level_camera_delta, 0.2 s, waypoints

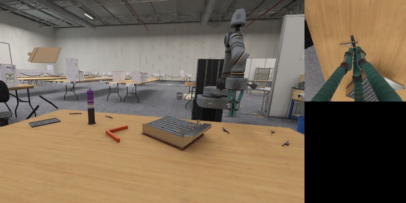R 448 210 776, 0 100 1, 53 0 -85, 10. Base. Camera 1086, 0 19 98, 100 -2 0

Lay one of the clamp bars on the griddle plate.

R484500498499518501491
